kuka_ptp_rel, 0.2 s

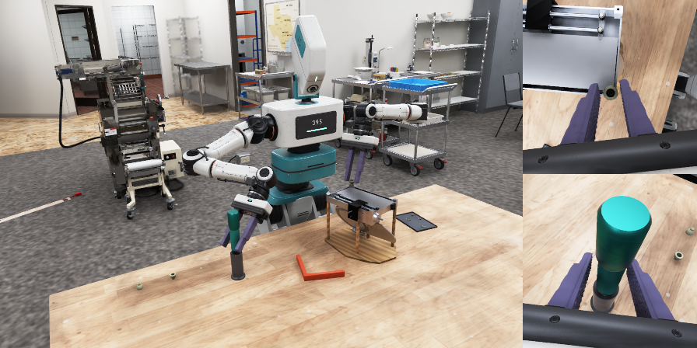R joints 48 74 -58 115 -152 98 101, 468 -541 124, 34 -70 -64, -90 -43 0, 50. L joints 96 28 -80 114 -88 79 21, 402 -16 215, 15 -34 -93, -92 -40 0, 29. Torso joints 305. Base. Camera 1533 -942 768, -85 41 -34, 45 89 -5

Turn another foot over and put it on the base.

R: PTP_REL {A1 0.38, A2 0.07, A3 0.29, A4 1.17, A5 0.40, A6 1.27, A7 0.07}
L: PTP_REL {A1 0.42, A2 -0.15, A3 0.35, A4 -0.08, A5 0.50, A6 0.35, A7 0.14}
